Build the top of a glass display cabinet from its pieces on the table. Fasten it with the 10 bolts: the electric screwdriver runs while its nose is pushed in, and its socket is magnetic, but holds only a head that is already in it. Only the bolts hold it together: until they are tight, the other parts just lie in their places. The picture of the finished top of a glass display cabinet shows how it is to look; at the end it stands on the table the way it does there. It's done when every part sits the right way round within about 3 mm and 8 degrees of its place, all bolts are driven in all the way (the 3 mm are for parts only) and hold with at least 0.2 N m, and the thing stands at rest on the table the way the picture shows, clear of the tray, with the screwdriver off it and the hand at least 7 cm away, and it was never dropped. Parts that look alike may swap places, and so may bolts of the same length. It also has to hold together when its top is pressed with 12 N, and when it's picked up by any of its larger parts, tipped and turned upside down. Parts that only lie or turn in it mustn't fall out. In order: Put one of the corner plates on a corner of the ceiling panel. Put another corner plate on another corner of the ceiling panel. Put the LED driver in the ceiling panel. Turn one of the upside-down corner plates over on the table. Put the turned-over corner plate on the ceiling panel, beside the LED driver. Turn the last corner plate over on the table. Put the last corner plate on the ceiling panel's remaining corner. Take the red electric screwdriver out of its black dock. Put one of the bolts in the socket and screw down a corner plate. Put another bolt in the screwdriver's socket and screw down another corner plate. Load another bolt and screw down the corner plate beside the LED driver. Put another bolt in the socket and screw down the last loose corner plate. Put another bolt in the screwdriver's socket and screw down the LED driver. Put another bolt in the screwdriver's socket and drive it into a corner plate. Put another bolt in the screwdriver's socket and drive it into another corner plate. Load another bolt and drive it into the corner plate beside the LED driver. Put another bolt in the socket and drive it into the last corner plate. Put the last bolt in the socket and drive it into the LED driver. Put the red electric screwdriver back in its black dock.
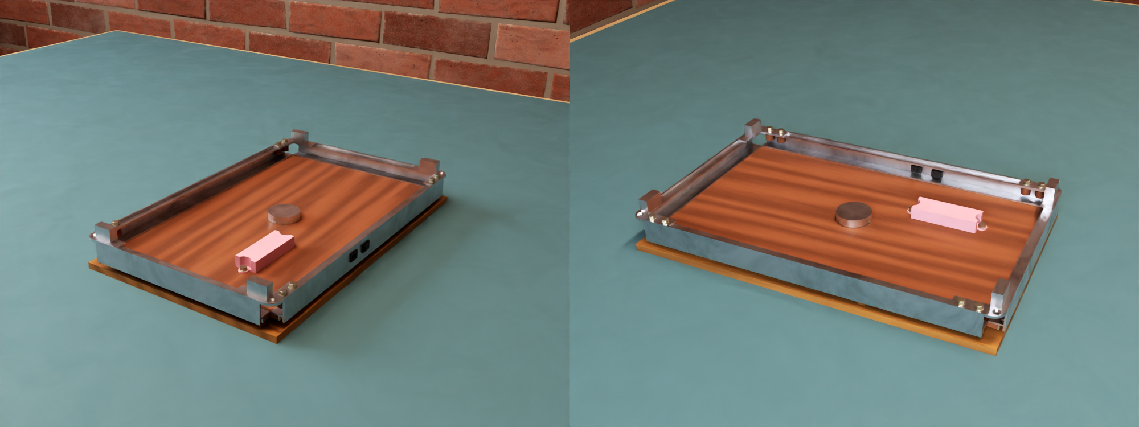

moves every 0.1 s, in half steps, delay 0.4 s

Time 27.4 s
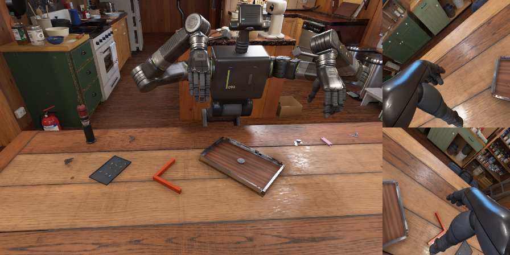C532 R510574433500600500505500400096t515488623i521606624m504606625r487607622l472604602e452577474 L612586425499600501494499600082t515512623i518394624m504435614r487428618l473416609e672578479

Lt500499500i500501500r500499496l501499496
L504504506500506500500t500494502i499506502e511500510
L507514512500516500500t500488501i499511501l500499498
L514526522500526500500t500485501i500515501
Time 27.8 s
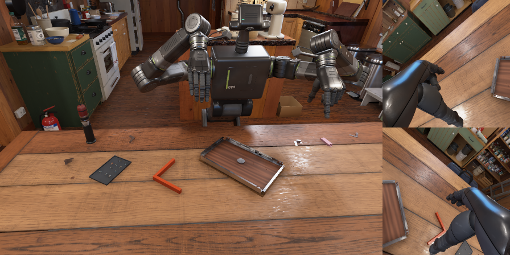C532 R510574433500600500505500400096t515488623i521606624m504606625r487607622l472604602e452577474 L612586425499600500494499600072t515512623i516395624m506456578r490461570l478462563e672578479

L517536528500534500500i500512500
L518540531499538502500t500490500i500510500
L520542532499540502500t500488500i500512500
L520542532500540500500t500487500i500512500
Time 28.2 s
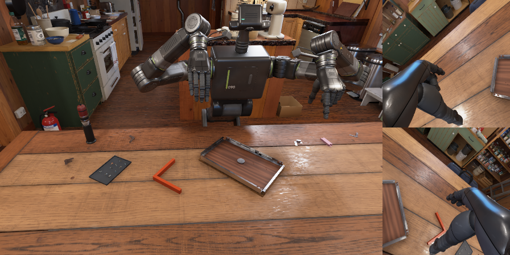C532 R510574433500600500505500400096t515488623i521606624m504606625r487607622l472604602e452577474 L612587426500600501499499600063t515507624i515400625m506457574r490460567l479461559e674578481

L518542531500540500500t500489500i500511500e538524554
L518542531500542500500t500491500i500512500
R499498502 L519542534500542500500t500492500i500505500
L518542531500540500500t500492500i500506500
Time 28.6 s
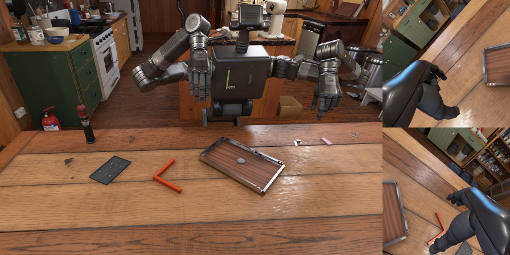C532 R510574433500600500505500400096t515488623i521606624m504606625r487607622l472604602e452577474 L616595432499600500524500597040t515492625i515416626m506457574r490460566l479461560e682585489

L517540530500540500500t500495499i500508499r500500499
L517540530502540501500t501485496i502520495m500500498r500500497l500500498
L518542531502540501500t502476492i504526491m500500497l501500497
L520542532499540502500t499501501i499495501m500499501r500500501l500500501
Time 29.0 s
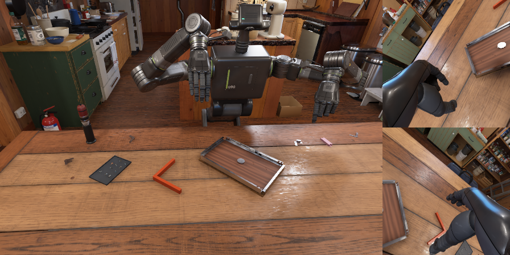C532 R510574433500600500505500400096t515488623i521606624m504606625r487607622l472604602e452577474 L620604438500600500550500587021t515479625i515430626m506457574r490460566l479461560e689590500

L521540530499540502500t499510503i498485504l500500502
L518540531500542500500m500500502l500500502
L517540530500542500500m500500501
L516540532500542500500
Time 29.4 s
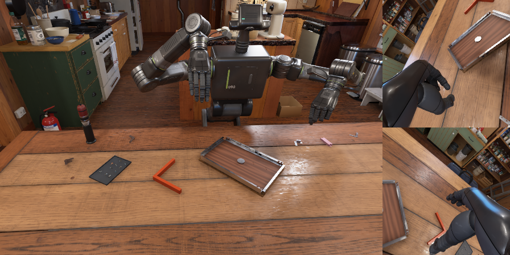C532 R510574433500600500505500400096t515488623i521606624m504606625r487607622l472604602e452577474 L623612444500600501572500570000t516464621i517448621m506457572r490460564l479461558e694593509

L517540530500540500500
L517540530500540500500
L517538528501538498500
L516536527501534498500
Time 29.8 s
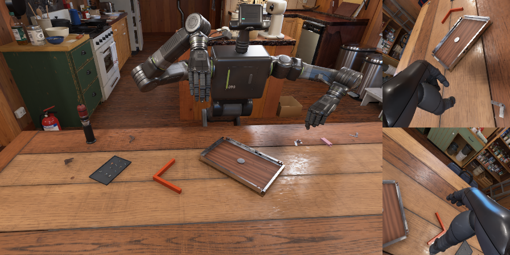C532 R510574433500600500505500400096t515488623i521606624m504606625r487607622l472604602e452577474 L627621449499600500588500547013t515473624i515433625m506456574r490460566l479461560e696595516

L513532524500530500500
L509532518500522500500
L504532511
L500524504500504500500
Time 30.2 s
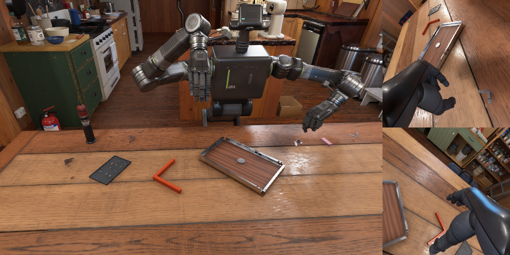C532 R510574433500600500505500400096t515488623i521606624m504606625r487607622l472604602e452577474 L630629455500600500598500521014t515474624i515433625m506456575r490460566l479461560e697596520

L499512502
hold
hold
L499496502
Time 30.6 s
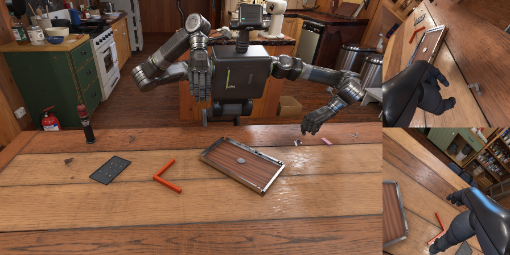C532 R510574433500600500505500400096t515488623i521606624m504606625r487607622l472604602e452577474 L632637459500600500600500506014t515474624i515433625m506456575r490460566l479461560e697598521

hold
hold
hold
hold
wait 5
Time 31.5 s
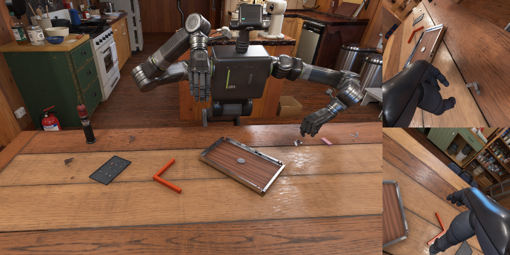C532 R510574433500600500505500400096t515488623i521606624m504606625r487607622l472604602e452577474 L632638459499600500600500505014t515474624i515433625m506456575r490460566l479461560e697598521

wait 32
Lt500502500i500498500
L497504510500506500500t500503500i500496500
L498510519500516500500
L495516529500524500500
L493518532500528500500
L493520534500528500500
L494516531501524498500
L497514525500520500500
L498512519500516500500
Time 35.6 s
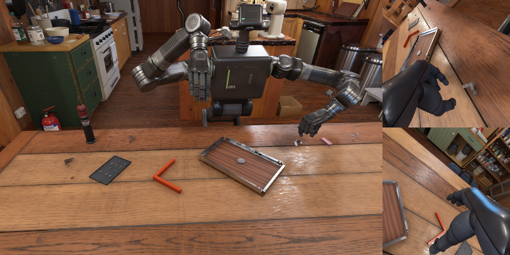C532 R510574433500600500505500400096t515488623i521606624m504606625r487607622l472604602e452577474 L632640461499600500600501497019t515477624i515429625m506456575r490460566l479461560e697598522

L499506511500510500500
hold
L499498502
hold
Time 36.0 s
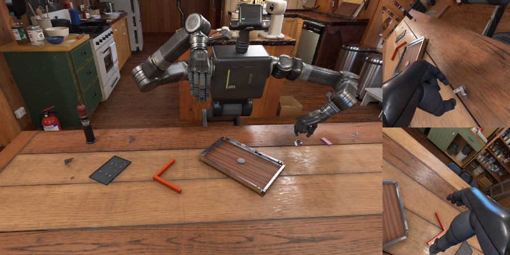C532 R510574433500600500505500400096t515488623i521606624m504606625r487607622l472604602e452577474 L631644468500600500598500478019t515477624i515429625m506456575r490460566l479461560e697600522

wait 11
L498502504
L501518507e502494505
L503534512
L501540512
L499534511
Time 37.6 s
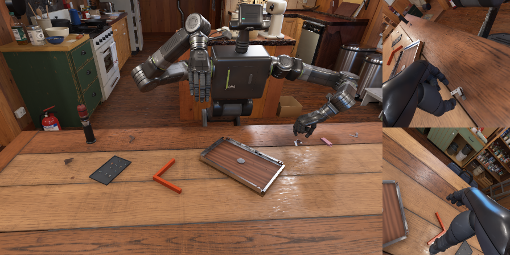C532 R510574433500600500505500400096t515488623i521606624m504606625r487607622l472604602e452577474 L631644468500600501597500475019t515477624i515429625m506456575r490460566l479461560e697600522

L499520506
L499506502
hold
hold
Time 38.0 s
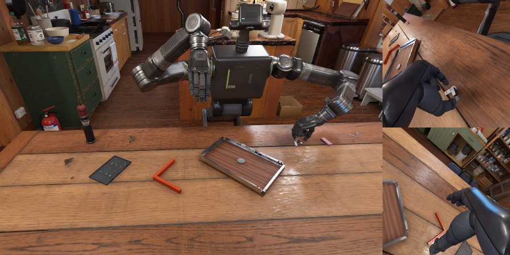C532 R510574433500600500505500400096t515488623i521606624m504606625r487607622l472604602e452577474 L631651470500600501597500475019t515477624i515429625m506456575r490460566l479461560e697599523

hold
L499500502
L499504502
L498508504
L498508504
L501508503
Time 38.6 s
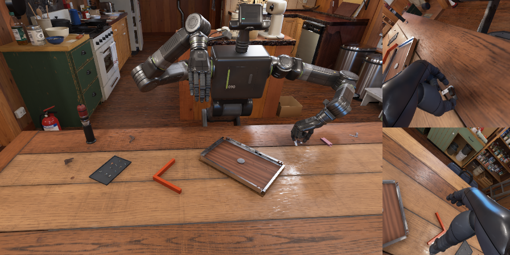C532 R510574433500600500505500400096t515488623i521606624m504606625r487607622l472604602e452577474 L631653470500600501597500475019t515477624i515429625m506456575r490460566l479461560e697600524

L501506503
L499504502
L499498502
hold
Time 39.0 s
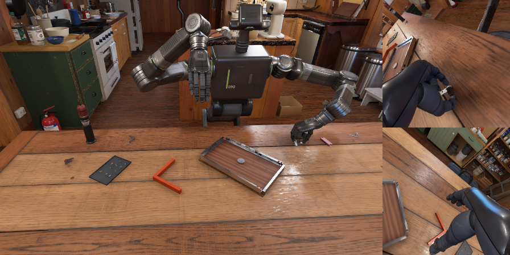C532 R510574433500600500505500400096t515488623i521606624m504606625r487607622l472604602e452577474 L631654471500600501597500475019t515477624i515429625m506456575r490460566l479461560e697600524

Li499500500
hold
hold
hold
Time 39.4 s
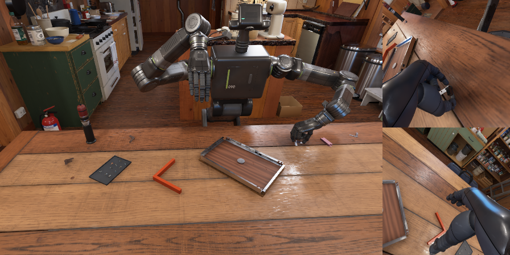C532 R510574433500600500505500400096t515488623i521606624m504606625r487607622l472604602e452577474 L631655471500600501597500475019t515477624i515429625m506456575r490460566l479461560e697601524

Lt500495500i500505500
L499496502
L499494502t500495500i500505500
Lt500495500i500505500
Lt500496500i501505500
Lt500496500i501505500
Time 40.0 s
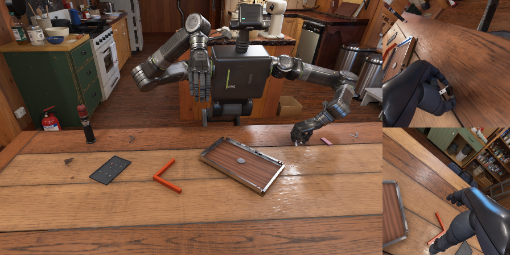C532 R510574433500600500505500400096t515488623i521606624m504606625r487607622l472604602e452577474 L631655471500600501597500475017t515476624i515431625m506456574r490460566l479461560e697600524

Lt500496500i501505500
Lt500496500i500505500
Lt500497499i500504499r500500499
L499496502t501493497i501507497m500500497r500500497l500500498
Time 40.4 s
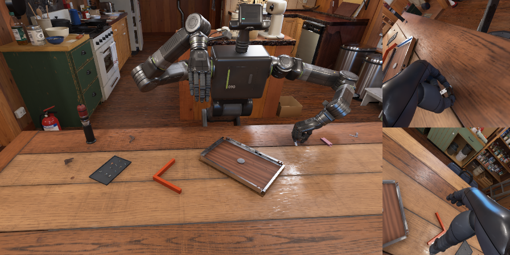C532 R510574433500600500505500400096t515488623i521606624m504606625r487607622l472604602e452577474 L631654471500600501597500475008t515470624i515437626m506456574r490460566l479461560e697600524

L499484502i501507497
L498466504t500491498i501508498m500500497r500500497l501500497
L501452503m500500497r500500497
L501444503m500500497l501499497
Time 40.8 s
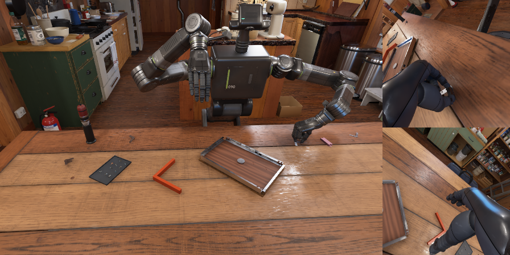C532 R510574433500600500505500400096t515488623i521606624m504606625r487607622l472604602e452577474 L631654471500600501597500475006t515469625i515439626m506456574r490460566l479461560e697600524

L499446502t501492498m500500497r500500497
L499454502m500500497r500500497l500500498
L499472502m500500497l500500498
Lm500500497r499499498
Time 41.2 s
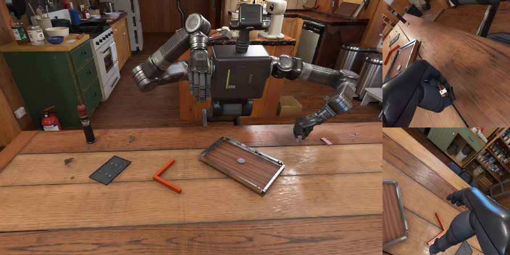C532 R510574433500600500505500400096t515488623i521606624m504606625r487607622l472604602e452577474 L631646471500600500597500475005t515468624i515439626m506456570r490460562l479461556e698598524

Lm500500497
Ll500499499
Lr500499499
hold
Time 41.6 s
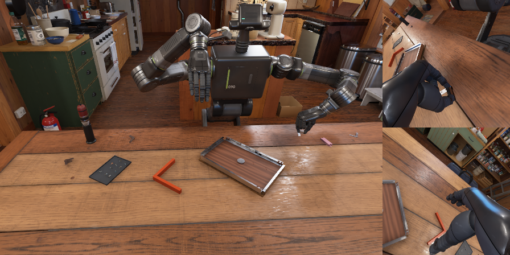C532 R510574433500600500505500400096t515488623i521606624m504606625r487607622l472604602e452577474 L631640471500600500597500475005t515468624i515439626m506456567r491460559l479460554e698597524

Lr500499499
Lr500499499
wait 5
L499496502
L491490500
L478482496500496500500
L452480488502488501500i501509497
L425486480502480501500
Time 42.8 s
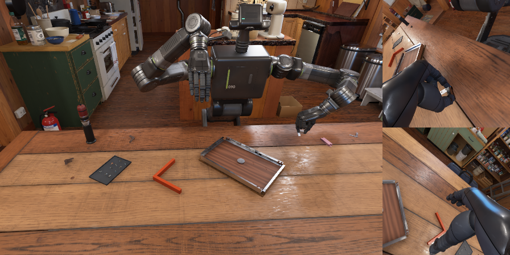C532 R510574433500600500505500400096t515488623i521606624m504606625r487607622l472604602e452577474 L631640471500600501597500475005t515468624i515439626m507456565r490458557l479459552e698597524

L407492477502476501500
L400496477502474501500i501508498
L398496478504474502500e464524427
L396496477504474502500
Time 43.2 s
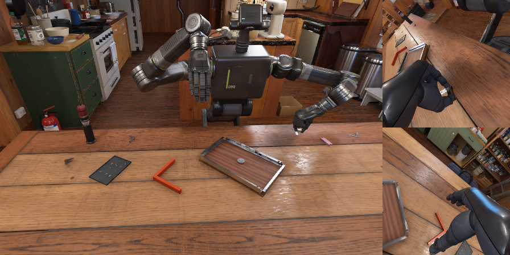C532 R510574433500600500505500400096t515488623i521606624m504606625r487607622l472604602e452577474 L625638469500600501598501480005t515468624i515440626m507456565r490458557l479459552e697599521

L394496476502472501500
L396494477502472501500
L398494478502472501500
L398496478502474501500
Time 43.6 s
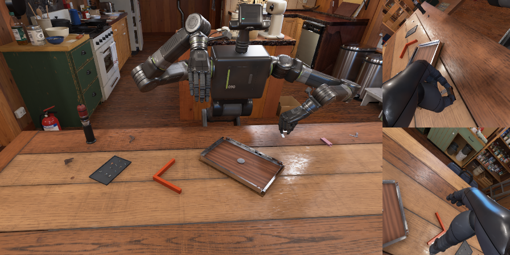C532 R510574433500600500505500400096t515488623i521606624m504606625r487607622l472604602e452577474 L606637464499600504600501498005t515468624i515440626m507456564r490458557l479459552e691605507

L399498478501474503500
L400498477503472504500
L402498477503472504500
L402498477501474503500
